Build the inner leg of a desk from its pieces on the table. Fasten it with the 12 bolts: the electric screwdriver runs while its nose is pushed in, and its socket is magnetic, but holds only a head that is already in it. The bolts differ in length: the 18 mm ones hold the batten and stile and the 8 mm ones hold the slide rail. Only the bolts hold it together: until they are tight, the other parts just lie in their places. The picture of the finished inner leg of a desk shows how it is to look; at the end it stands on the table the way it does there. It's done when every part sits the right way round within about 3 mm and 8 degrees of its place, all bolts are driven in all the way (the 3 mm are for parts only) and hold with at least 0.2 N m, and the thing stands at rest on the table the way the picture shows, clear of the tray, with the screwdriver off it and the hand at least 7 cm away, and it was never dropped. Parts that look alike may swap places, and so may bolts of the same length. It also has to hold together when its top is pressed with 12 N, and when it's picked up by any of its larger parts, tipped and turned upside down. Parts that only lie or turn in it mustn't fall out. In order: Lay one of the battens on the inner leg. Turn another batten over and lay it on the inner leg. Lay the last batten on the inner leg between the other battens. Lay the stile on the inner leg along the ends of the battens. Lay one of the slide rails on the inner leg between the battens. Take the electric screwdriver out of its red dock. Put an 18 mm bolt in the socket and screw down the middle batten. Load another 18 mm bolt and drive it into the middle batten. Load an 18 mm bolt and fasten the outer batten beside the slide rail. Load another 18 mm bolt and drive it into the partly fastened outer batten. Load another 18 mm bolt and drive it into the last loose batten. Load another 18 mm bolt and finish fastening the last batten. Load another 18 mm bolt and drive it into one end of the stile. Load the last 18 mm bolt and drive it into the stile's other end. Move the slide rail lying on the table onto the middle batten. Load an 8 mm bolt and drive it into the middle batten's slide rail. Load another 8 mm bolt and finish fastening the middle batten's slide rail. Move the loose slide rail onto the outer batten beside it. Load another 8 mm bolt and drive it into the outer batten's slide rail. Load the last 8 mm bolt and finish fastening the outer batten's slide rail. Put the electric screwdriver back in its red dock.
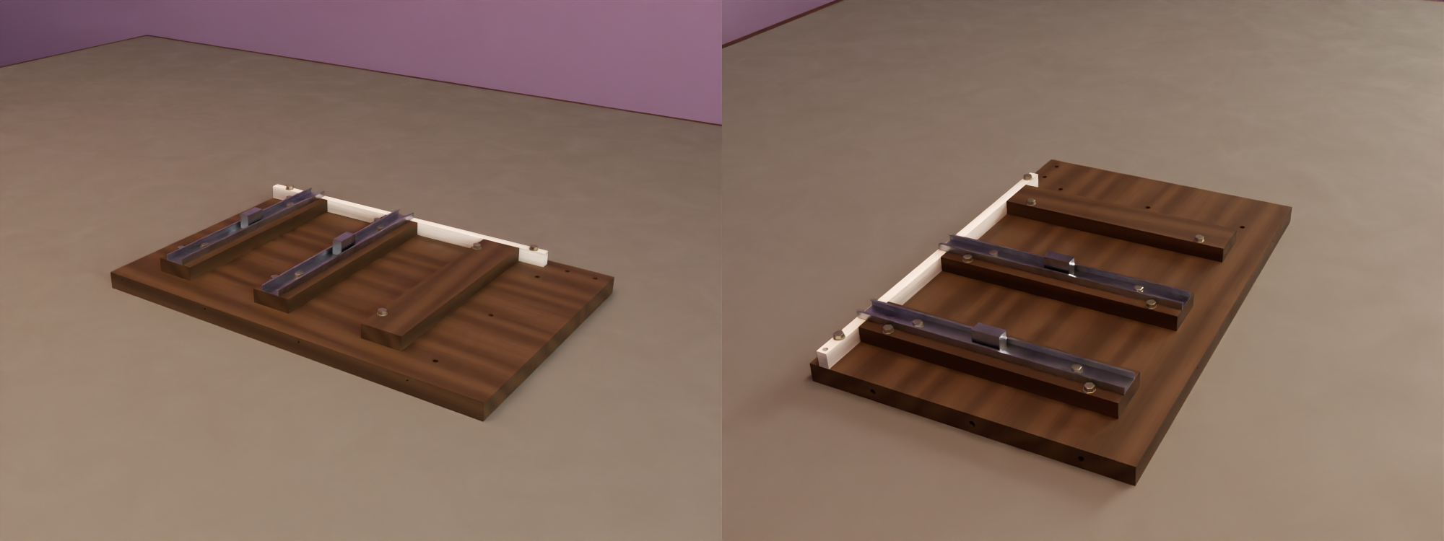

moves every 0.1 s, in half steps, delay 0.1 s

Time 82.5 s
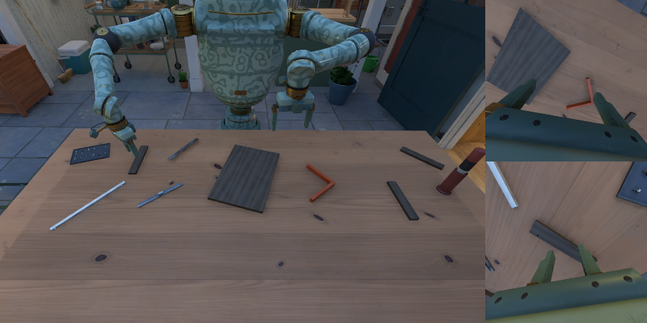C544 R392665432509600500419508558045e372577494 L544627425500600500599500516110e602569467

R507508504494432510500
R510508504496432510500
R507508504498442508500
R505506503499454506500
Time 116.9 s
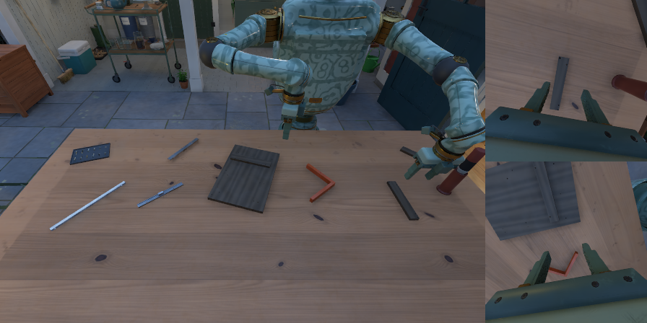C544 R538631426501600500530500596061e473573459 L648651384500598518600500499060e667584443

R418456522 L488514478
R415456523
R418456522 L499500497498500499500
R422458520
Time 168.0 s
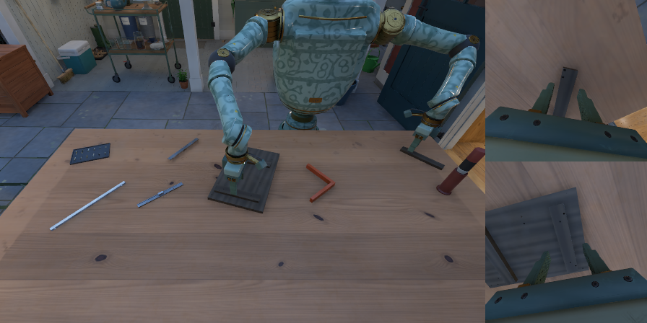C544 R497660385500600500471500404062e484581452 L686667446500600501573499568045e722582501

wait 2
L499500502
hold
L499510502
L500520500
L502526501
L502526501
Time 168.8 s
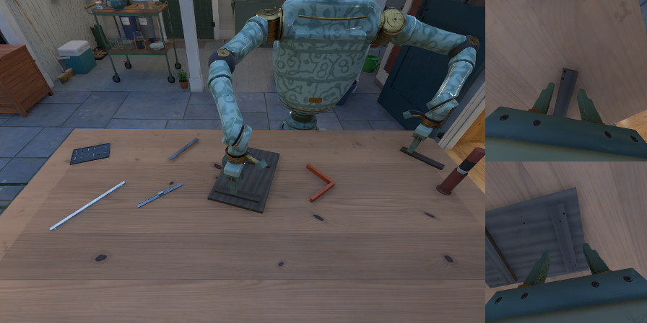C544 R497660385500600500471500404062e484581452 L686670446500600501573499568045e721583500

L499518502
L499510502498500499460
L499504502498500499460
L499500502500500500463
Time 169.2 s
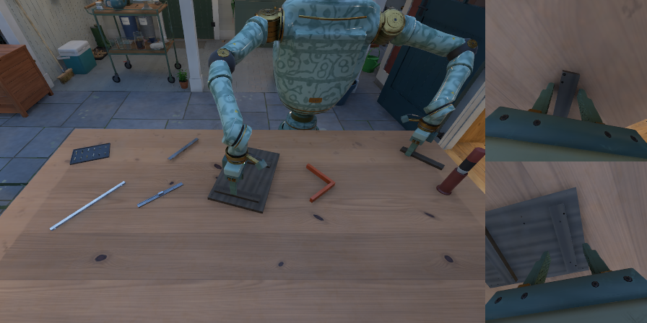C544 R497660385500600500471500404062e484581452 L686674446501600500573499568029e721585499

hold
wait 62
R502498501
R512494507500506493500 L500496500
R524490515502514482503 L500490500
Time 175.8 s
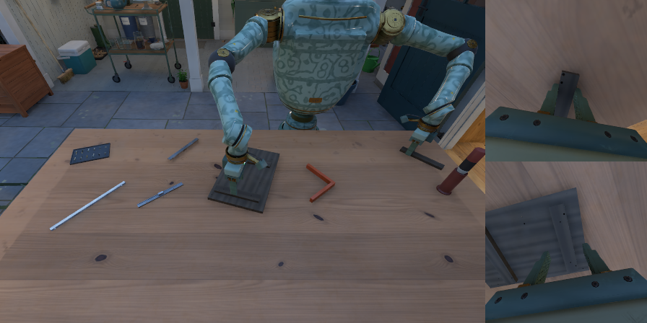C544 R498660385502600500469500405062e483581453 L686674446500600500573499568029e721585499

R544482527503524469500 L500474500
R564474537506534456493 L498458499
R575468542511540448500 L489440498500502504500
R579468544515542446500e460514539 L476430497498504511500
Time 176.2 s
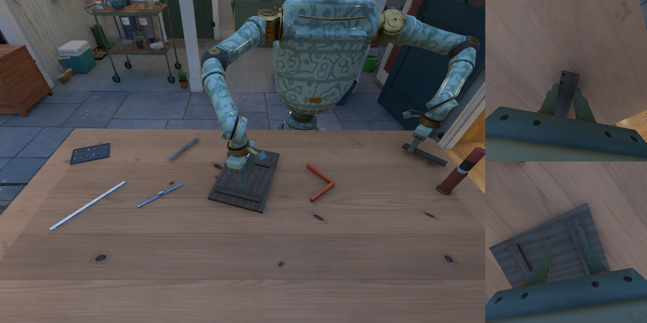C544 R511655392531595500450516415057e475583459 L685665446499600500573501568029e722581501

R582464543520540444500 L451442496499510521500
R582460543523538444496 L427460493500514531500
R579460544527536444500 L409470488498518538500
R577460543530532443500 L397472484494522544500
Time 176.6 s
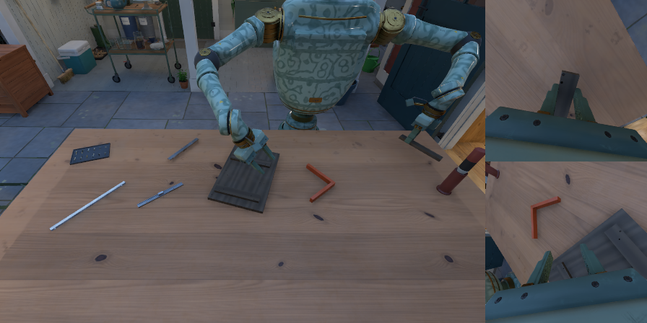C544 R528647401566575500441551437053e468587467 L670655444479598500578517560029e722580501

R577460543533530443500 L396476485492522547500
R574460543536526445497 L400476483491518546500
R574458543539522444507 L400474483491518546500
R574456543540518442500 L397470484488518547500
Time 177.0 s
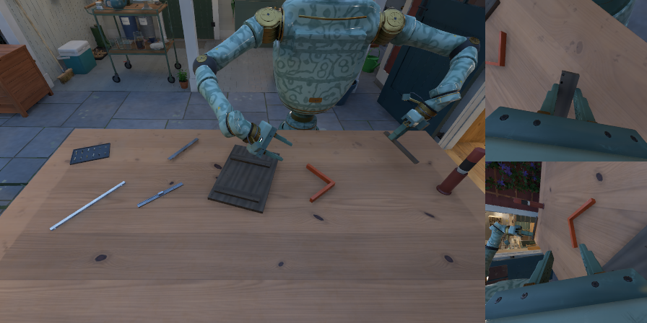C544 R545638410590543500459584465050e466595474 L648650441448585500575546547029e720584496

R573458542542514444500 L397468484486516545500
R571460541541510448497 L401468486484516544500
R574468536533506457500 L399468485483514546500
R578476527524504468500 L397468484482512548500
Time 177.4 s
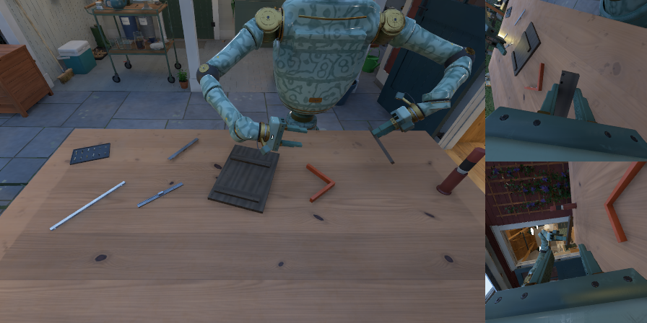C544 R560630419600508499492600494047e469605478 L626643438423563501560573532029e716593490

R566486515513502482500 L399470485482512545500e466558472
R546494505e518512485 L403470485480510544500
R524500503 L401466486479508546500
L400466488481506547500
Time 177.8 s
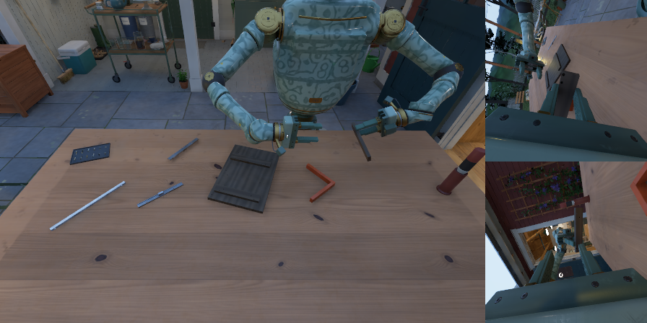C544 R571628420600500499500600500047e473609476 L605636434406534501534593516029e707607485

L405468491480504544500
R500498500 L414470491480502540500
L433478491485500533500
L455486493491498523500
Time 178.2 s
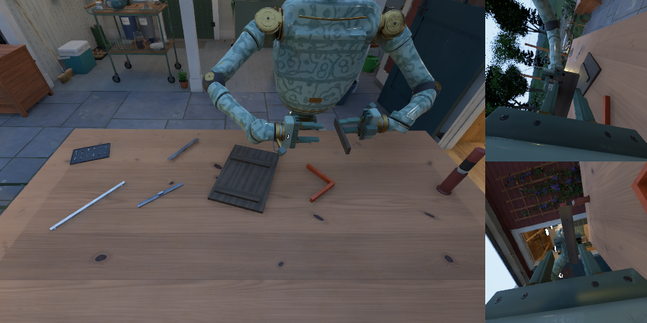C544 R571628420600500499500600500047e473609476 L587630432400506501506600503029e692622483

L476492497495498511500
hold
L499500502499500502500
hold
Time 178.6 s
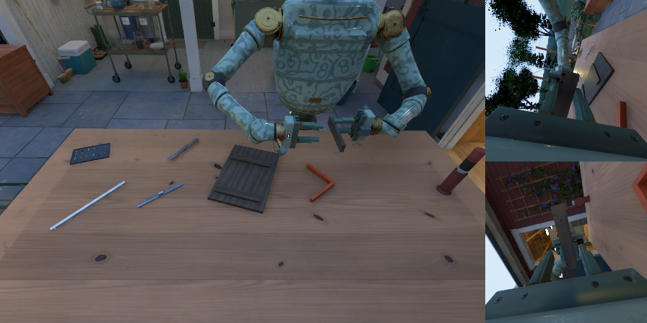C544 R571628420600500499500600500047e473609476 L584629432400500500500600500029e689625484

hold
hold
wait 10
R509500501
R521500501
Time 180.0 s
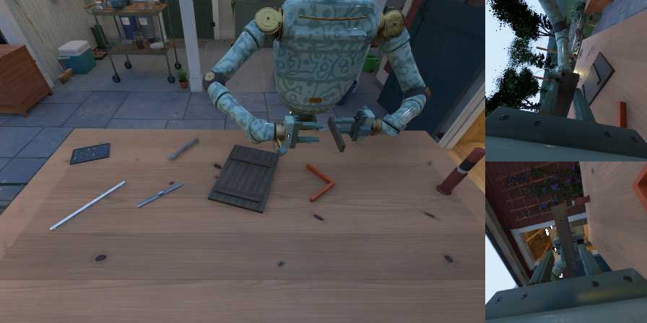C544 R572629420600500499500600500047e473610476 L584629432400500500500600500029e689626484

R535500500
R547498501
R547498501
R539500501
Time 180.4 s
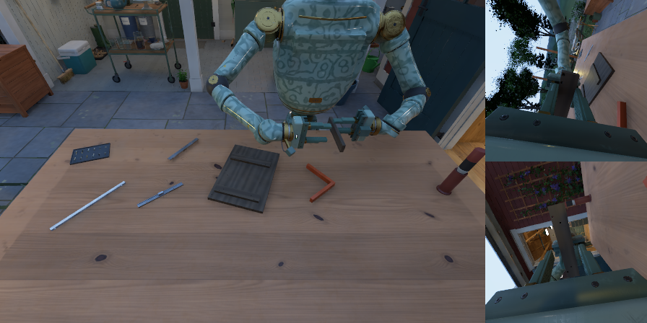C544 R581629420600500499500600500047e478612472 L584629432400500500500600500029e689626484

R527500502
R516500501
R506500501
R502500501
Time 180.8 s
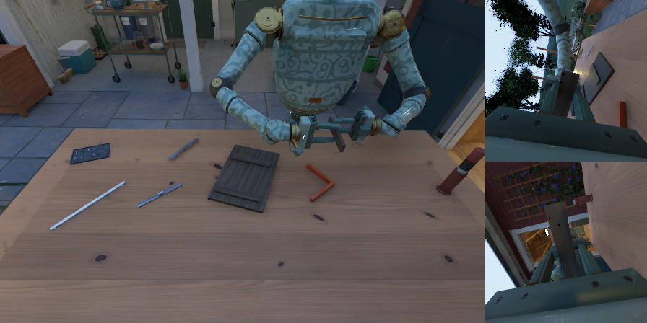C544 R585629420600500499500600500047e480613471 L584629432400500500500600500029e689626484

hold
R500500500500500500460
R500500500500500500460
R499498502500500500460
R499498502500500500490
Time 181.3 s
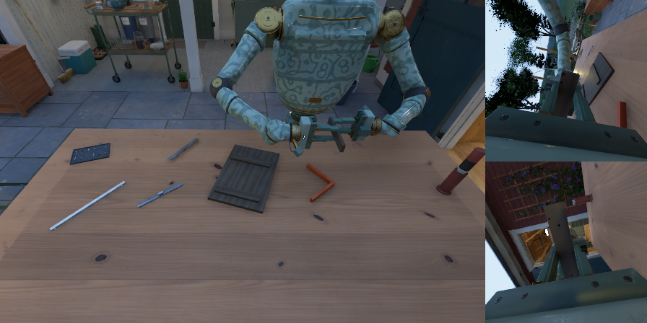C544 R585629420600500499500600500029e480613471 L584629432400500500500600500029e689626484

R499498502500500500490
R502500501500500500490
hold
hold
R499498502
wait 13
L500500500500500500526
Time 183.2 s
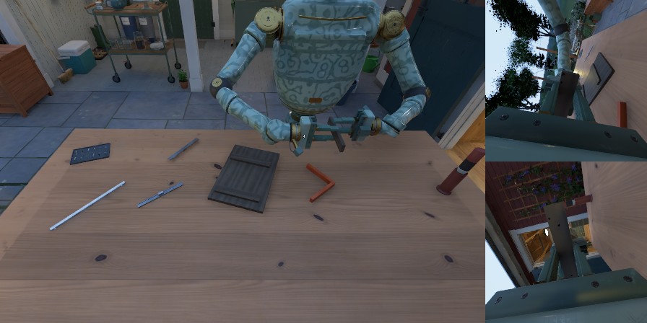C544 R585629420600500499500600500029e480613471 L584629432400500500500600500029e689626484

hold
L499498502
hold
L509500501
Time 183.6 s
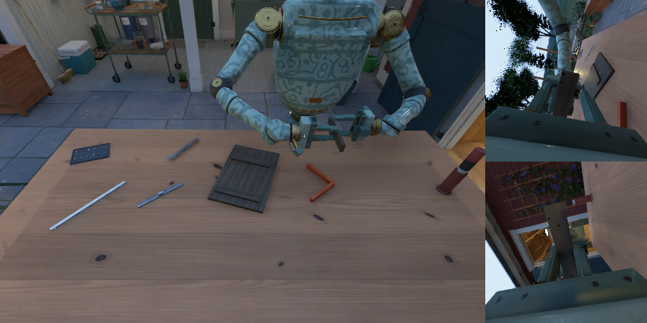C544 R585629420600500499500600500029e480613471 L584629432400500500500600500055e689626484

L526500500
L549498500499500497500
L575498499500500496500e540482527
L592498500501500484500
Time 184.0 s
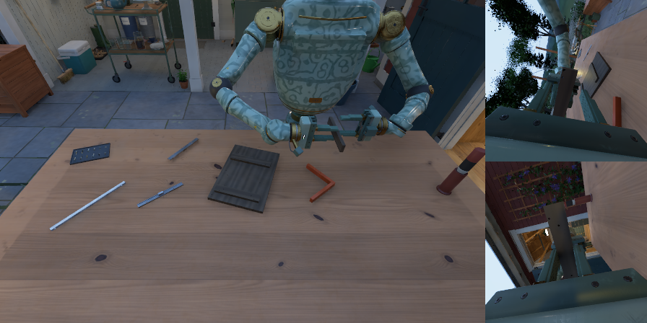C544 R585629420600500499500600500029e480613471 L594629431400502500502600500055e695623488

L593494501499500467500
R494502499505500503500 L589488503500502451505
R483508497513500510500 L586486506500502439500
R466516493522502521500 L584484505500500434497
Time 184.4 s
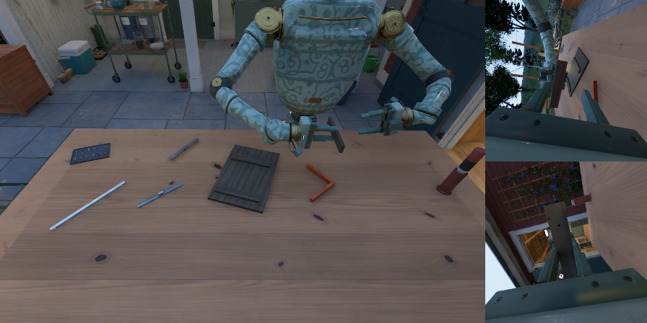C544 R583630420600504499496600505029e479611471 L614627432406535500535594500060e710604488

R450522490533504530500 L581484503500500434500
R436528489544508536500 L582484501500502434500
R428534487549512542500 L586484501500502432500
R425534484550516545500 L589482503501500430500
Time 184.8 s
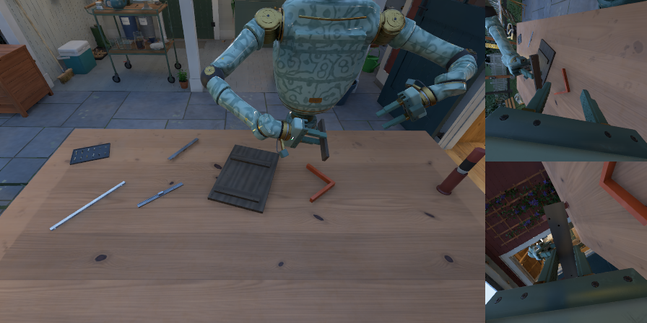C544 R570636417596529498473590535029e471598469 L632623432433575500575567499057e716587486

R424532486549520547500 L595480502502500428500
R425532489547524545500 L598478501502500428503
R426530487544526543500 L593476501501500430500
R426528487539528543500 L577476501499502441500
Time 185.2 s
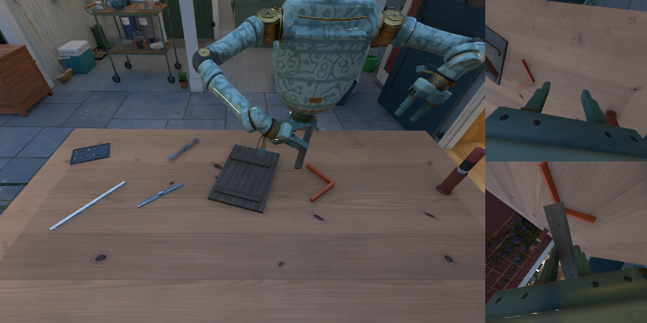C544 R554643414581559498458560569029e467583467 L652619433479598500598521500060e716577481

R421530487538534545500 L557478500498502457500
R420530488537538544500e506442487 L532486501500500474500
R425526489532538543500 L513494501
R424524486528540543500
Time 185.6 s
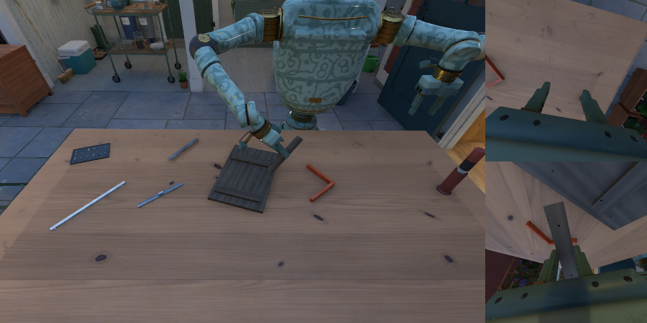C544 R537649412558581498467526591029e468571465 L660616432500600499600500500060e715573479

R421528487527544545500
R420530486524548545500e515478483
R416528484518550547500e512496488
R420526486515548544500e508508491
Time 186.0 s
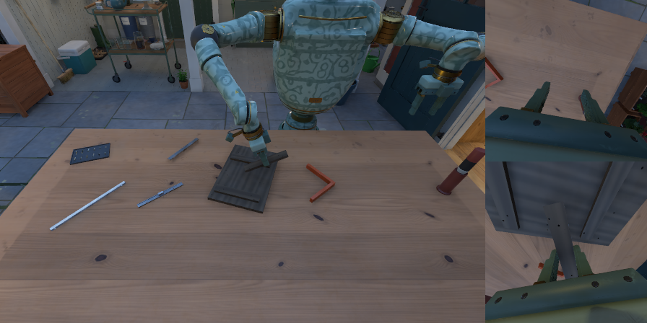C544 R519655408528596499497502600029e470566462 L660616432500600500600500500060e715574479

R425520489510546541500
R439520493506540536500e511508490
R458512493502528527500
R476508497502516515500
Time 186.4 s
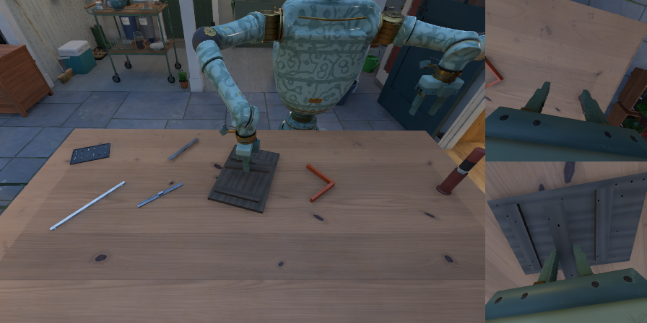C544 R505659406503600499526500596029e472567460 L660616432500600500600500500060e715573479

R491504499 L499500502
hold
R502500501500500500500
hold
hold
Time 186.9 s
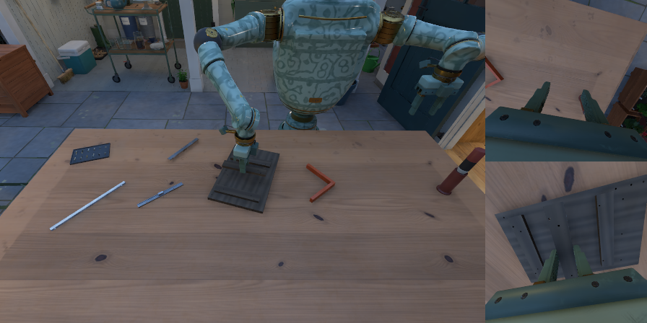C544 R504660406500600500529500596029e472568460 L660616432500600500600500500060e715573479

hold
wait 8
R499508502
R501524503
R501536503
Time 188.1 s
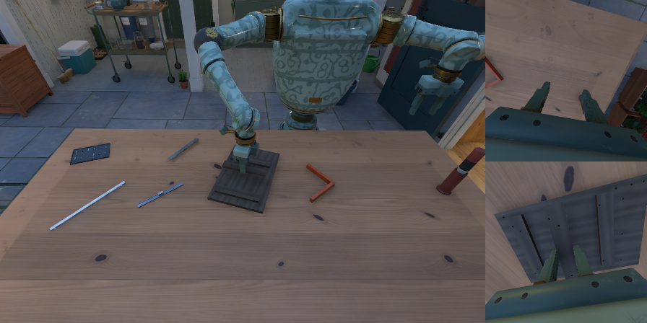C544 R504661406500600500529500596029e473569459 L660616432500600500600500500060e715573479

R502540501
R500534500
R500520500
R499508502
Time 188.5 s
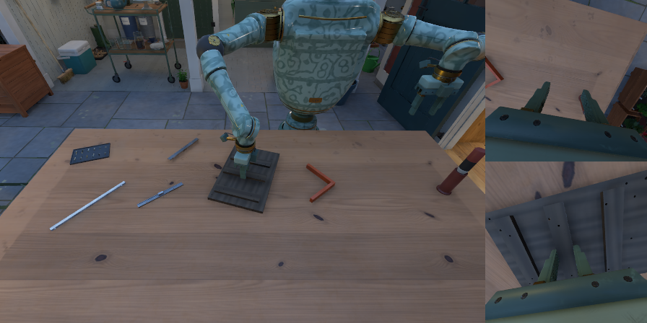C544 R504669406500600500529500596029e475573458 L660616432500600500600500500060e715573479

hold
hold
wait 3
R500500500
R502502501
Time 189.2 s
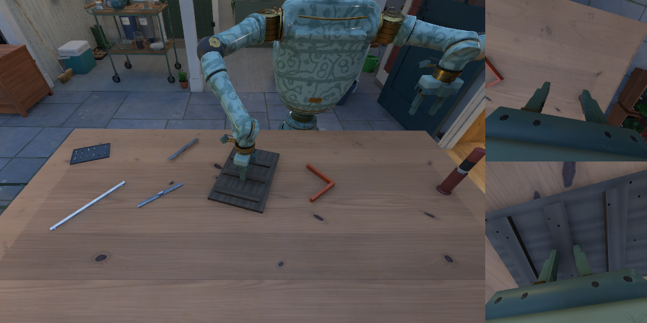C544 R504670406500600500529500596029e475574458 L660616432500600500600500500060e715573479

R502504501
R502504501
hold
hold
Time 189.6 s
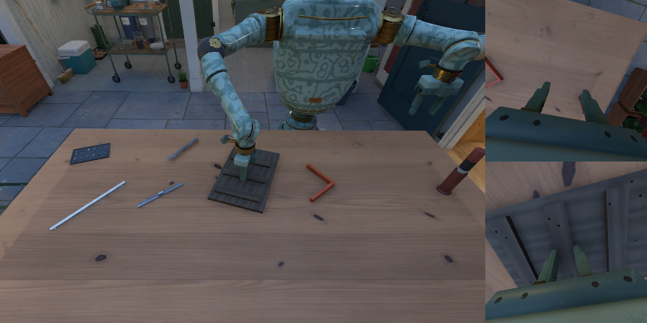C544 R504671406499600500529500596029e475574458 L660616433500600500600500500060e715573479

hold
hold
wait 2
R502502501501500498515
R502502501501500498513
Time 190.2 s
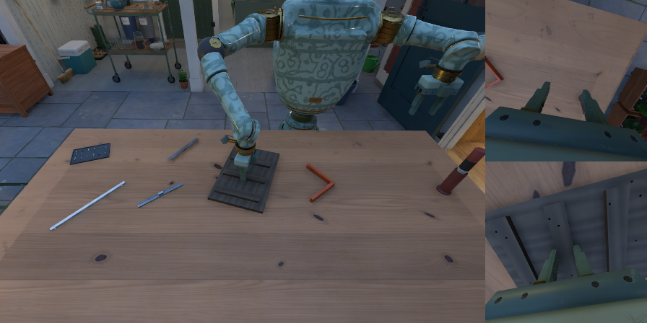C544 R505671406499600500529500596044e475574458 L660616433500600500600500500060e715573479

hold
R497498501498500499500
R497494501
R499488502
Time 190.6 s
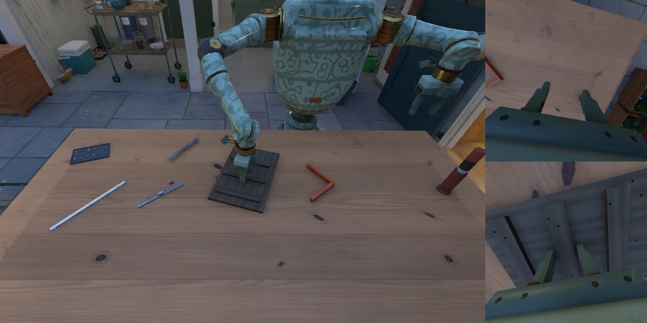C544 R504671406500600500529500596042e475574458 L660616432500600500600500500060e715573479

R500476500500500500509
R500464500
R502456501500500500511
R501458503
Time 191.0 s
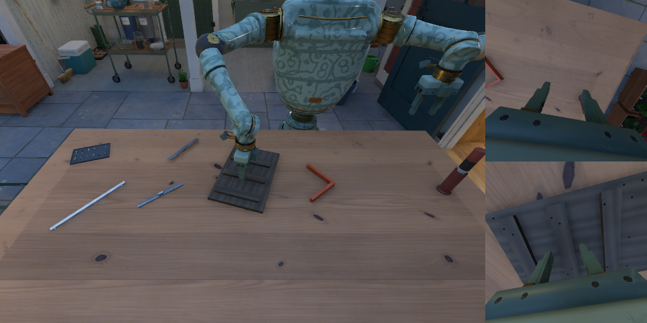C544 R505664406500600500529500596062e473570459 L660616432500600500600500500060e715573479

R501468503
hold
hold
R500500500
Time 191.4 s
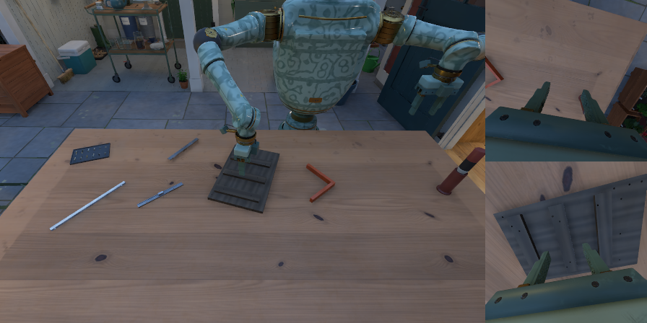C544 R505660407500600500529500596062e472568460 L660616432500600500600500500060e715573479

hold
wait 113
B500497500
B500492500
B500486500
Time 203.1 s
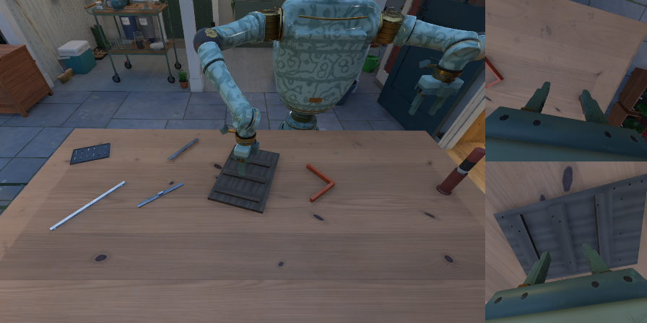C544 R504660406500600500529500596062e471568460 L660616432500600500600500500060e713573479

B501480500
B501475500
B501469500
B501463500
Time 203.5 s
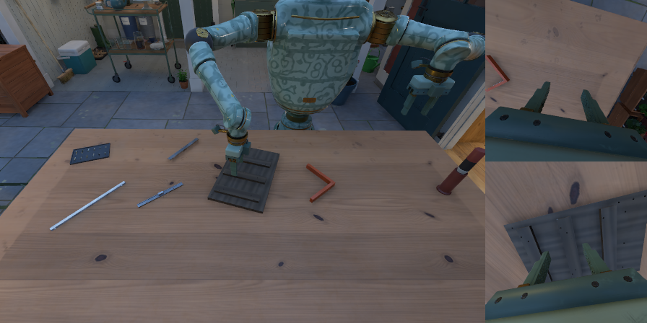C544 R494660406500600500529500596062e460568460 L650616432500600500600500500060e702573478

B501458500
R497500501 B501454500
B502450500
B502446500
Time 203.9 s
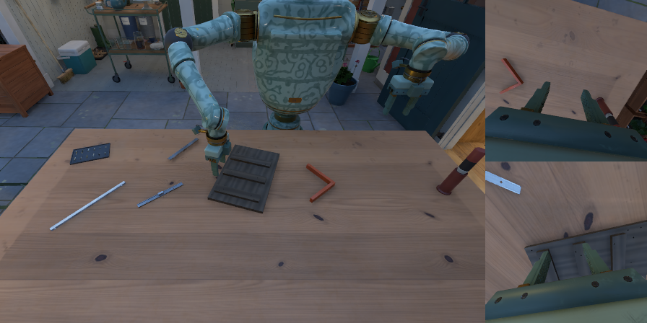C544 R476660406500600500529500596062e440568459 L631616432500600500600500500060e683573478

B501443500
B501440500
B502438500
B502436500
